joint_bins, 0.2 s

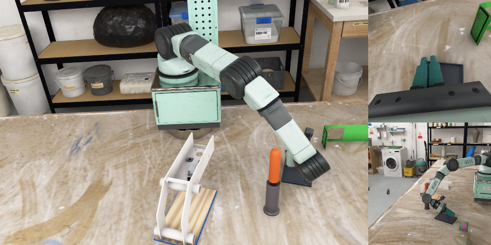R joints -33 87 18 55 20 89 34, 252 374 801, -88 1 -47, 1 100 0, 6. Camera 1247 88 1579, -84 -8 -54, -4 100 -8

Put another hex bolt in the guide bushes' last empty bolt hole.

133 107 125 161 129 100 127 1
